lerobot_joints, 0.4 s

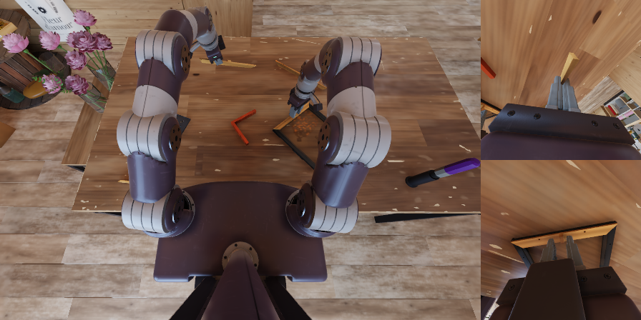R joints 6 39 31 73 -1 38 -45, 509 -242 49, -1 -1 -100, 64 -77 0, 24. L joints -7 50 11 55 7 42 -71, 676 90 176, 37 -14 -92, 90 30 31, 4. Torso joints 657. Base. Head 0 68. Camera 2 0 747, 37 0 -93, 0 -100 0
{"right_j1.pos": 6.5, "right_j2.pos": 38.6, "right_j3.pos": 31.0, "right_j4.pos": 72.8, "right_j5.pos": -1.3, "right_j6.pos": 38.3, "right_j7.pos": -45.2, "right_grip.pos": 25, "left_j1.pos": -7.4, "left_j2.pos": 49.6, "left_j3.pos": 11.3, "left_j4.pos": 54.9, "left_j5.pos": 7.3, "left_j6.pos": 41.6, "left_j7.pos": -71.3, "left_grip.pos": 4, "t1.pos": 657.1, "forward.pos": 0.0, "left.pos": 0.0, "turn_left.pos": 0.0, "pan.pos": -0.1, "tilt.pos": 67.9}

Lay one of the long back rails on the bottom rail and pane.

{"right_j1.pos": 8.6, "right_j2.pos": 29.1, "right_j3.pos": 32.7, "right_j4.pos": 77.9, "right_j5.pos": 10.1, "right_j6.pos": 40.3, "right_j7.pos": -48.9, "right_grip.pos": 38, "left_j1.pos": -11.6, "left_j2.pos": 33.0, "left_j3.pos": 16.8, "left_j4.pos": 72.7, "left_j5.pos": 1.0, "left_j6.pos": 26.9, "left_j7.pos": -76.2, "left_grip.pos": 0, "t1.pos": 667.6, "forward.pos": 0.0, "left.pos": 0.2, "turn_left.pos": 0.0, "pan.pos": 0.0, "tilt.pos": 67.9}
